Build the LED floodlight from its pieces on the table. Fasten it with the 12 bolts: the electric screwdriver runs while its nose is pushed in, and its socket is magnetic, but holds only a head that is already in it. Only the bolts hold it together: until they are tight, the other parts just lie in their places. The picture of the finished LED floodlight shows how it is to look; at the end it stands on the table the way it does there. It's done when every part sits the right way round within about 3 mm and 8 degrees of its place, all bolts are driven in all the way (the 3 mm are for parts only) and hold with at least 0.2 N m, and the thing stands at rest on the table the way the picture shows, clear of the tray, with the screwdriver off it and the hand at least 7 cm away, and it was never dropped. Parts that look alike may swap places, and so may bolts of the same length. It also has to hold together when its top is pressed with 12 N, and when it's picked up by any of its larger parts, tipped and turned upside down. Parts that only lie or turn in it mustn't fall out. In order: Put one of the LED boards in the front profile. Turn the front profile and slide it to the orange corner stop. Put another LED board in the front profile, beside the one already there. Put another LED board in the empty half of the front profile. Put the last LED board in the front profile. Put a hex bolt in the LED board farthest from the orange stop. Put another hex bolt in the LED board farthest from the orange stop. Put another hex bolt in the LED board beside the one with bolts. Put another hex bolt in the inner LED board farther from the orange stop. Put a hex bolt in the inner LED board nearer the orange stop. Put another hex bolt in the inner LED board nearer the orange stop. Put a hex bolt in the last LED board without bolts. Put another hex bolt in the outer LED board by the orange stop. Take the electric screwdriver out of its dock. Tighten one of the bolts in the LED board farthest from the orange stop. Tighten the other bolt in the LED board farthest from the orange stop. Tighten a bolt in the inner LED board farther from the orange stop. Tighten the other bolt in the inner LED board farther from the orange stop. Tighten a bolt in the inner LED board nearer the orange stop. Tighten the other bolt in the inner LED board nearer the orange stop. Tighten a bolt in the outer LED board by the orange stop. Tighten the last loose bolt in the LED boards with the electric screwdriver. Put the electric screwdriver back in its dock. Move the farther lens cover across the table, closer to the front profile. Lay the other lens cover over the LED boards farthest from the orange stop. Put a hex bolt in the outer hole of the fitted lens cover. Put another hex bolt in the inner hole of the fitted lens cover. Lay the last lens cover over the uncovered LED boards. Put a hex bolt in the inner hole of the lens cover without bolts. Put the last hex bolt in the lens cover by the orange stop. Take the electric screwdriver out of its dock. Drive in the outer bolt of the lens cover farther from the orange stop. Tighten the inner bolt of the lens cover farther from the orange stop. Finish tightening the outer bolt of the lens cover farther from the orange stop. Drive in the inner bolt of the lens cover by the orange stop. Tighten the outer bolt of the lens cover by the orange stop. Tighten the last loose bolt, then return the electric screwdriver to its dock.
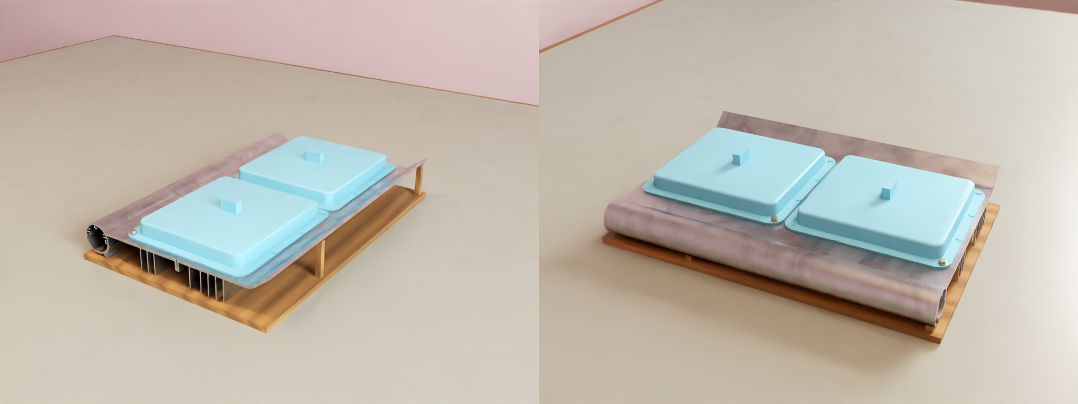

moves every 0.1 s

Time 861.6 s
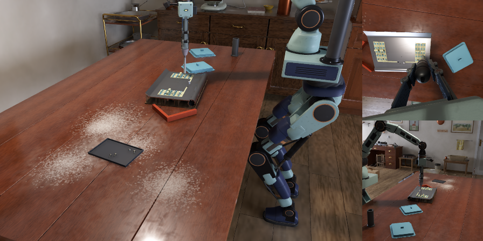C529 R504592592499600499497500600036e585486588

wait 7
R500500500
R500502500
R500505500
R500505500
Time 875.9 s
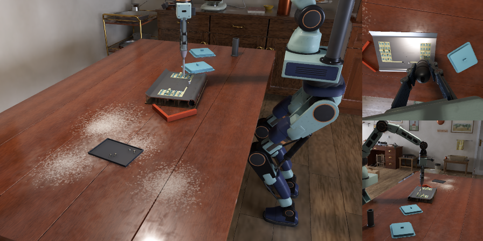C529 R502592586500600499497501600036e583487585

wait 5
R500500500
R500502500
R500504500
R500505500
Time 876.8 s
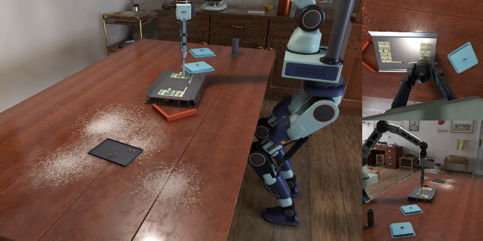C529 R502593586500600499497501600036e582487585

R500505500
R500506500
hold
hold
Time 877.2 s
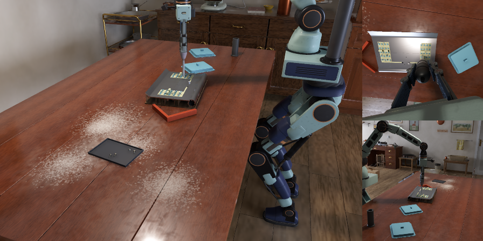C529 R502594586500600499497501600036e582488585

hold
hold
R500504500
hold
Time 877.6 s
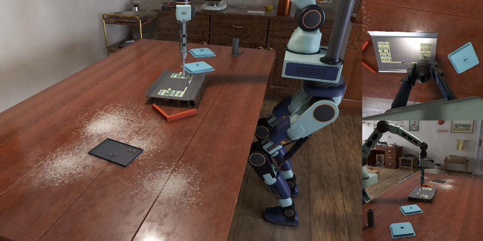C529 R502594586500600499497501600036e582488585

hold
R500504500
hold
hold
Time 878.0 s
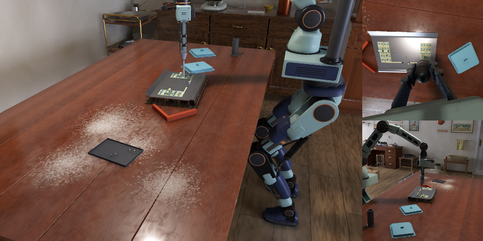C529 R502594586500600499497501600036e582488585

R500504500
hold
hold
R500504500
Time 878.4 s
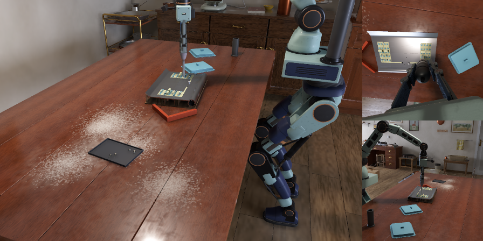C529 R502594586500600499497501600036e582488585

hold
hold
R500504501
hold
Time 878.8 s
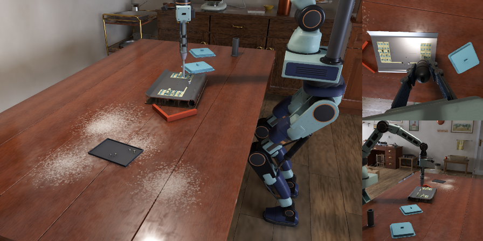C529 R502595586500600499497501600036e582488585

R500505500
hold
R500504500
hold
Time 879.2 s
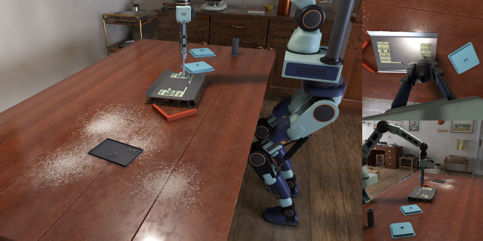C529 R502595586500600499497501600036e581488585

hold
hold
R500504500
hold
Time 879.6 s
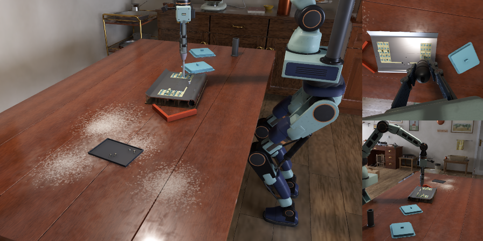C529 R502595586500600499497501600036e581488585

R500505500
hold
hold
hold
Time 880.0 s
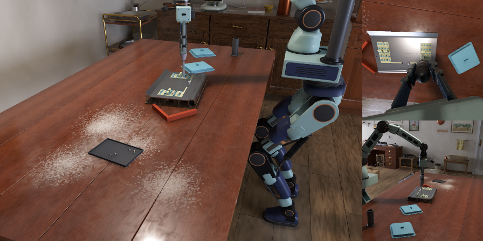C529 R502595586500600499497501600036e581488585

hold
hold
hold
hold
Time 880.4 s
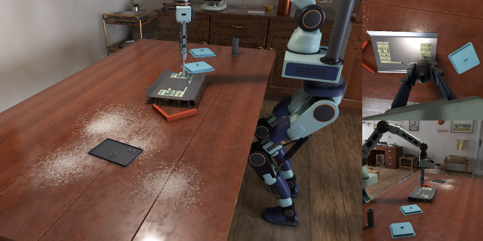C529 R502595586500600499497501600036e581488585

R500505500
hold
hold
hold
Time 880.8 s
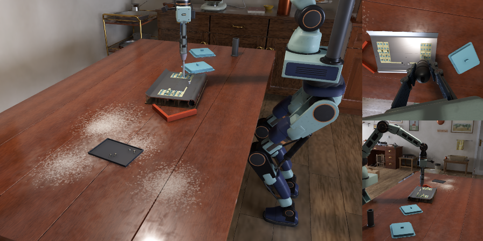C529 R502595586500600499497501600036e581488585

hold
hold
hold
hold
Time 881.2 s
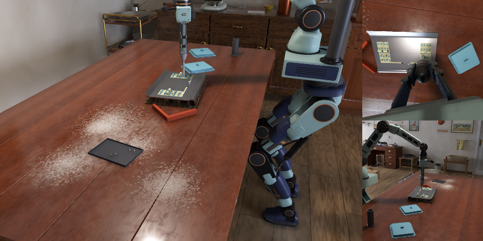C529 R502595586500600499497501600036e581488585

hold
hold
hold
R500502500
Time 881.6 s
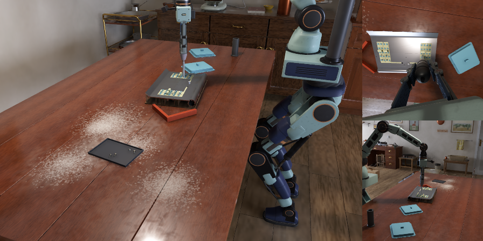C529 R502595586500600499497501600036e581488585

R500498500
R500494500
R501490500
R504488499
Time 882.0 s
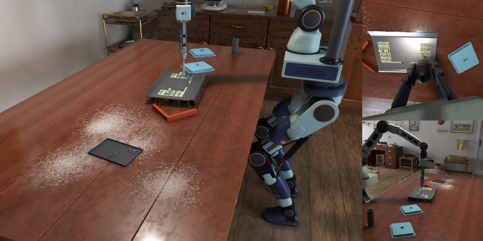C529 R502593586500600499497501600036e583487585

R508491497
R509496496
R508497496
R505498497500499500500
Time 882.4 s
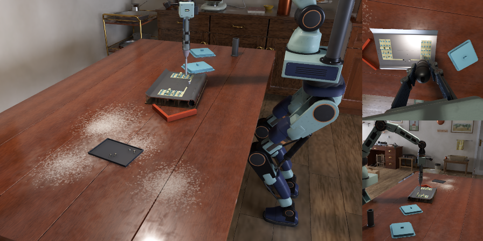C529 R505591584500600499497501600036e586485584

hold
hold
R500499500
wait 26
R500499500500500501500
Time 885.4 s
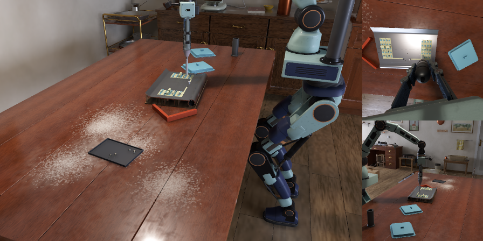C529 R506591584500600499496501600036e586484584

R503500505497500502500
R508502511493500503500
R512504517489500504500
R513503520486501505500
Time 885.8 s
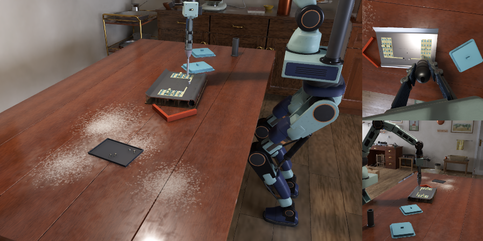C529 R509592588495599490496509599036e591482588

R511503518487501505500
R508503514490500504500
R506502508494500502500
R504501506496500502500
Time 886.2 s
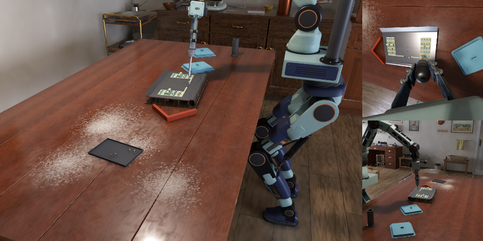C529 R513593593489596476495524597036e595481595

hold
R501499502
hold
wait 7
R500499499499500500500
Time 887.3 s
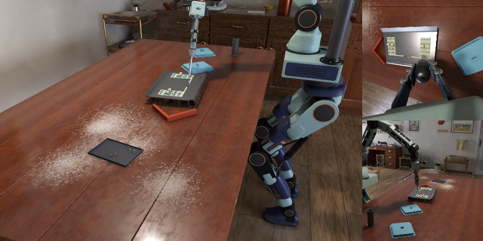C529 R513594594487596474495526596036e596481596

hold
hold
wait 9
R499499501
hold
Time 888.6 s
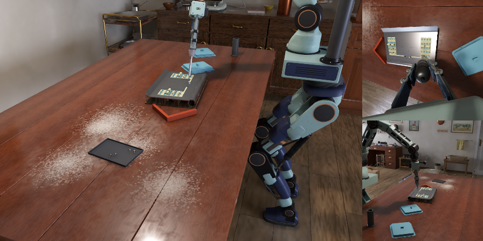C529 R513594594487595473495527596036e596481597

hold
hold
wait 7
R500500500
R500501499
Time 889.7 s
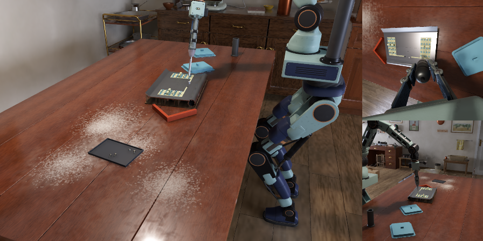C529 R513594594487595473495527596036e595481597

R500502499
hold
R500501500
hold
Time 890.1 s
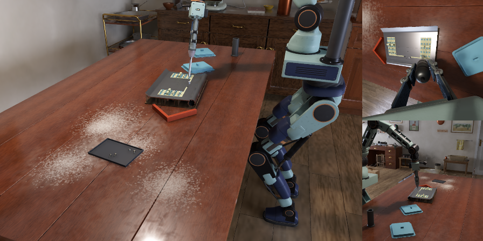C529 R513595594488595473495527596036e595482597

R500501500
hold
R500501499
hold
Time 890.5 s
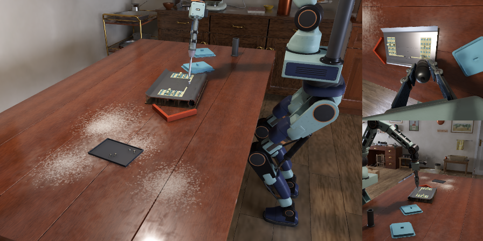C529 R513595594487595473495527596036e595482597

hold
hold
hold
hold
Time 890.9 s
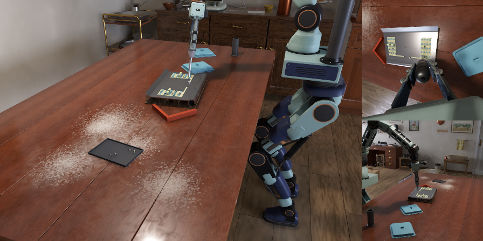C529 R513595594487595473495527596036e595482597

hold
hold
hold
hold
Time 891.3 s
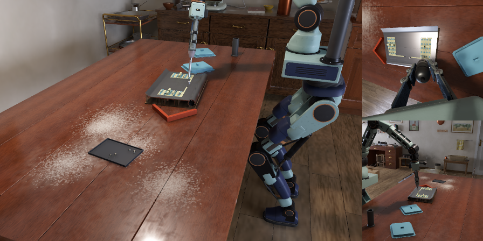C529 R513595594487595473495527596036e595482597

hold
hold
hold
hold
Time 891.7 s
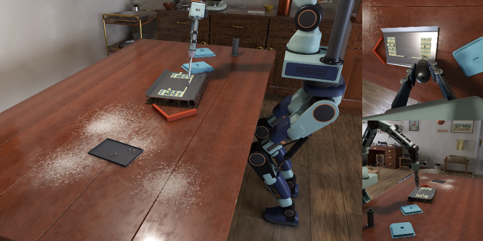C529 R513595594487595473495527596036e595482597

hold
hold
R499499499502500499500
R498498494505500498500
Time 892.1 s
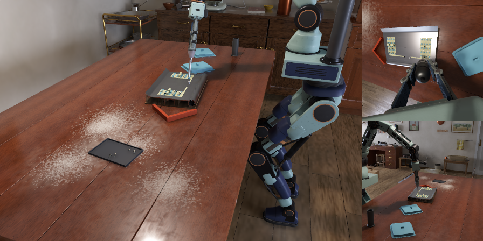C529 R513595593488596474495525597036e595482597

R496498490508500497500
R495498488509500496500
R495498488509499496500
R496498489509499497500
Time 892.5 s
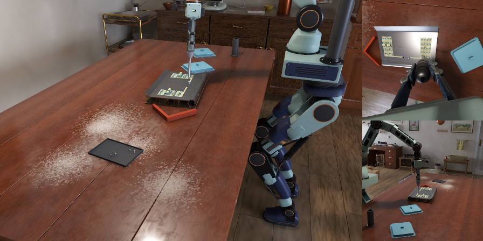C529 R511594589493599486496513599036e592482590

R496498489509500497500
R495498489509500496500
R496498491507500497500
R498499495504500499500
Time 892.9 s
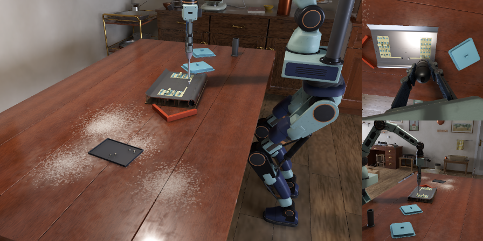C529 R508593584499600500496500600036e588484584

hold
hold
hold
hold
